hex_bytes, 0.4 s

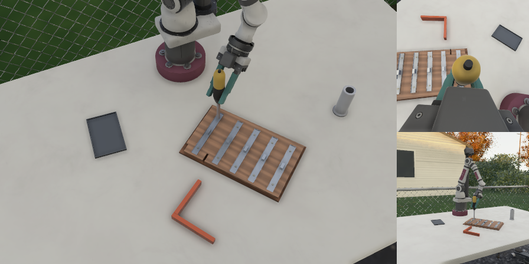R 51 925 749, -38 81 -45, -77 -1 64, 33. Camera 1071, 0 83 56, 100 0 0

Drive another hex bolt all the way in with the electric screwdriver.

7C98077CB81F88680CFFF
